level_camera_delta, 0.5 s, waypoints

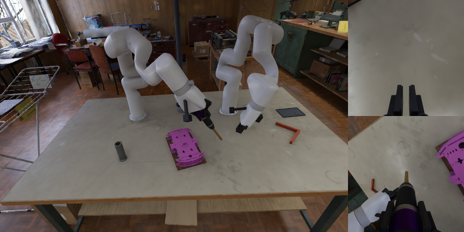R 89 433 647, 51 86 7, -81 45 37, 31. L 311 625 774, -36 93 8, 25 2 97, 8. Camera 724, -4 55 83, 100 8 0

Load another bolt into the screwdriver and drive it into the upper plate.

R500499500500500500469 L676512556493505475501
